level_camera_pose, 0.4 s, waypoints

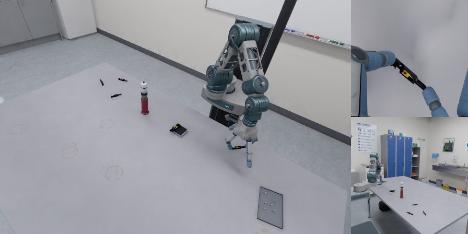R 365 727 612, 1 100 0, 99 -1 16, 67, tips 0 -42 157, 114 0 146, 0 44 157, -115 0 146. Base. Camera 785, 5 67 74, 100 -7 0
R591682403501600500599499516067t500500500i500500500m500500500r500500500 B500500500

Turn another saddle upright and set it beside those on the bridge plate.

R570681413501600501586500449052t500502499m500496499
